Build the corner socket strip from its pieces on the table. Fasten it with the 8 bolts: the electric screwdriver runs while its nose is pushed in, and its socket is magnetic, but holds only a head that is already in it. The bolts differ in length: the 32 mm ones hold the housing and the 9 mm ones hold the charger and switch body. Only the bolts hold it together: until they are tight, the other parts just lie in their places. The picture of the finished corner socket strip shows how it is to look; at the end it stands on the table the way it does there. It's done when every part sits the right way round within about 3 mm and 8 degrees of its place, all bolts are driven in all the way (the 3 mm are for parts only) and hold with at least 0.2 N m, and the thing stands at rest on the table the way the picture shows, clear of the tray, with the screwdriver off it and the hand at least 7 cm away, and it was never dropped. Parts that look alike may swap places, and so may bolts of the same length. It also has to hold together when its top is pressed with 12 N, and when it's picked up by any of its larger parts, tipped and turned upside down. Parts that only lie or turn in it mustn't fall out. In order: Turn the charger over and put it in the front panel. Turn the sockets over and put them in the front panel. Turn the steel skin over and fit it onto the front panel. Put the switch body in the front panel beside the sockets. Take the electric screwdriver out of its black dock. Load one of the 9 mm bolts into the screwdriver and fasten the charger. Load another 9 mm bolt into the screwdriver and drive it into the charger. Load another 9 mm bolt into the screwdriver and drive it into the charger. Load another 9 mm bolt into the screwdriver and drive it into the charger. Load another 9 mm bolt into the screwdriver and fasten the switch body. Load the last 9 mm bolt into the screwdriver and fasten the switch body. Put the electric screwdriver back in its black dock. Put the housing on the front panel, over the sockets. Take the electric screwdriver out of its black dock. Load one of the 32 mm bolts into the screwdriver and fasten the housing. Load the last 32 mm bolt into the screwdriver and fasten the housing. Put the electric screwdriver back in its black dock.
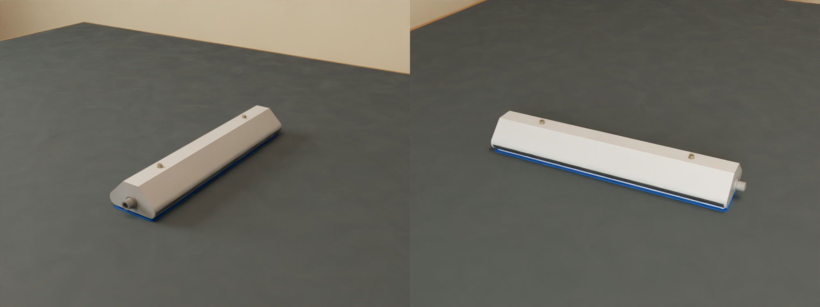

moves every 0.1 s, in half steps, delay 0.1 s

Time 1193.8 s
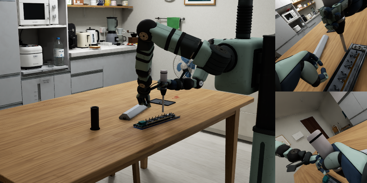C513 R531591692464498407407497536000t512542599i518542602m504530597r490537599e608546744 L514619684528595513543500410002t514471590i515450591m506463562r491466555e512517613

hold
hold
hold
hold
hold
Rm500498498
hold
hold
Rm500498499
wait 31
R503500499
R503504499
R502508497
R500512496
R499514497
R501512498
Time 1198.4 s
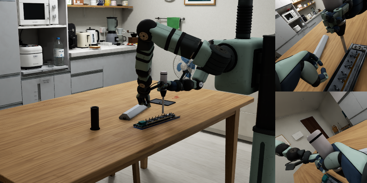C513 R531594692464498407407497536000t512542599i518542602m504530597r490537599e607548744 L514619684528595513543500410002t514471590i515450591m506463562r491466555e512517613

R503510499
R505506498
R504502497
R504500497
R502498497
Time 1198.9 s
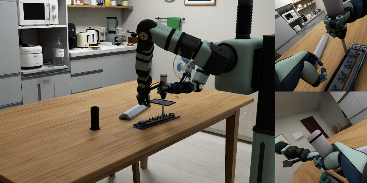C513 R531596692464498407407497536000t512542599i518541602m504530597r490537599e607551743 L514619684528595513543500410002t514471590i515450591m506463562r491466555e512517613

R505498496
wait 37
Rm500499499
hold
hold
hold
hold
hold
hold
R502496497
hold
hold
hold
